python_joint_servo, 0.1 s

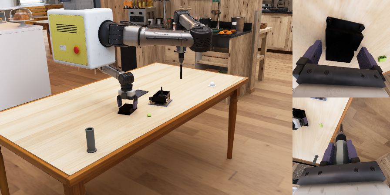R joints 80 67 -69 120 92 -102 -162, 431 -332 395, 0 0 -100, 57 -82 0, 30. L joints 51 11 -104 105 46 -83 -61, 276 -41 37, 0 0 -100, 28 -96 0, 94. Torso joints 419. Base. Camera -1042 -1236 733, 74 58 -34, 61 -79 -3
right.servo_j([1.399, 1.163, -1.206, 2.097, 1.613, -1.784, -2.829])
right.gripper.move(0.030)
left.servo_j([0.883, 0.192, -1.821, 1.840, 0.810, -1.441, -1.073])
left.gripper.move(0.094)
torso.move(0.419)
base.move(0.000, 0.000, 0.000)

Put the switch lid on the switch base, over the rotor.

right.servo_j([1.401, 1.163, -1.205, 2.095, 1.615, -1.786, -2.830])
right.gripper.move(0.000)
left.servo_j([0.873, 0.191, -1.828, 1.822, 0.799, -1.425, -1.079])
